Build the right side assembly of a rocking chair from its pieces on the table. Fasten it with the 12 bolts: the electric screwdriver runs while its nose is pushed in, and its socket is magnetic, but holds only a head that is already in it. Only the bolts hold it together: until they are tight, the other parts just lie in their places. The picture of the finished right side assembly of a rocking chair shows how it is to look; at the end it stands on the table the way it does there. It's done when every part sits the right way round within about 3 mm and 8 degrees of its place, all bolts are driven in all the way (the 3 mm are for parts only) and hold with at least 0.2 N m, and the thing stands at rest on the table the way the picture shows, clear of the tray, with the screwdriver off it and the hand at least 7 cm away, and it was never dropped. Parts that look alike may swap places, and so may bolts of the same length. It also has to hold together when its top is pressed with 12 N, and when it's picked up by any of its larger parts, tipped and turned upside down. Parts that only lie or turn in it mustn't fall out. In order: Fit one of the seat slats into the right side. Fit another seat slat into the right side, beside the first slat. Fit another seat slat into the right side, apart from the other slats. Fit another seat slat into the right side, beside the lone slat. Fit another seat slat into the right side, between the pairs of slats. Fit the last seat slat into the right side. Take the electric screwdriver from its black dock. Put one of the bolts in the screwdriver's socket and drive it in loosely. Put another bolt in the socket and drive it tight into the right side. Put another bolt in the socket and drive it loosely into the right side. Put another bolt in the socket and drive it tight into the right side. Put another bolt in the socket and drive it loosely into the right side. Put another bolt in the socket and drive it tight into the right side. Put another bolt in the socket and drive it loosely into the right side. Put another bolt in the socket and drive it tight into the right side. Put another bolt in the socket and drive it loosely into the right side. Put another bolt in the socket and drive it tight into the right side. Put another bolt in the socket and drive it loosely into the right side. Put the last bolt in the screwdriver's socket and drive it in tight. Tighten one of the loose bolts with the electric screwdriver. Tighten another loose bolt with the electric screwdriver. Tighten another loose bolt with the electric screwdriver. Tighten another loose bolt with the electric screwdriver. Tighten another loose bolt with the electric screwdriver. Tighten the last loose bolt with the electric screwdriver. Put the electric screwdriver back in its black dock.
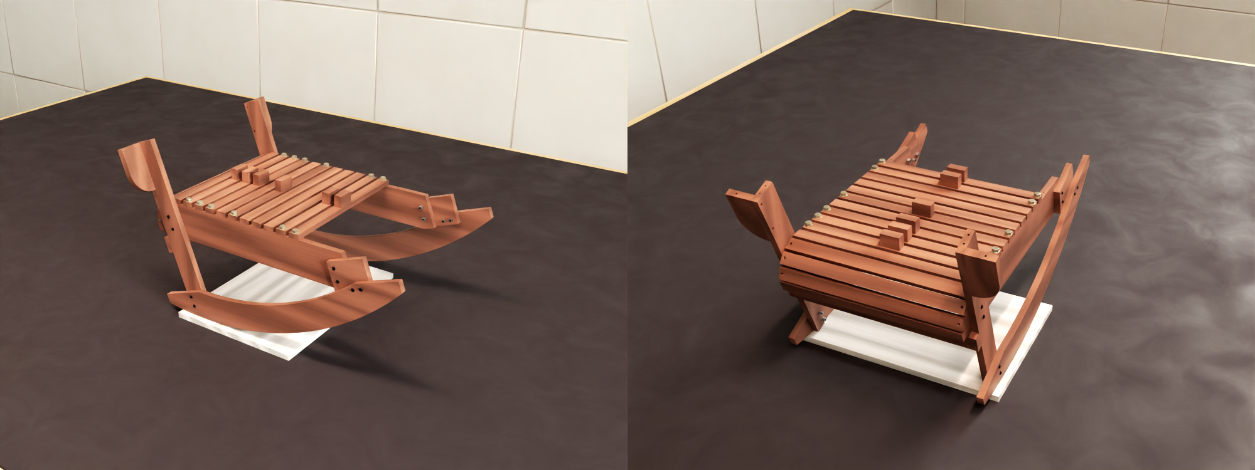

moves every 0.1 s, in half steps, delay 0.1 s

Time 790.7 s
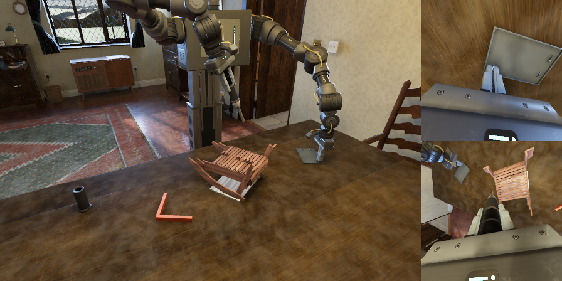C527 R522557467537592511446531421031e435479469 L634658496500600500502500600002e626547542

R571464551499500502500
R559470541499500502500
R541478526499500502500
R523486515
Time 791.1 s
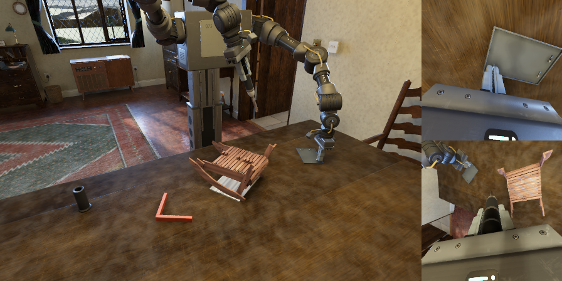C527 R537550478536593510446529421031e450473471 L634658496499600500502500600002e626547542

hold
hold
hold
hold
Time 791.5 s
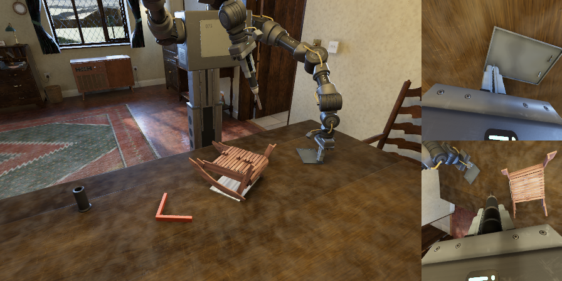C527 R540549479535593510445529421031e454472472 L634658496499600500502500600002e626547542

hold
hold
hold
hold
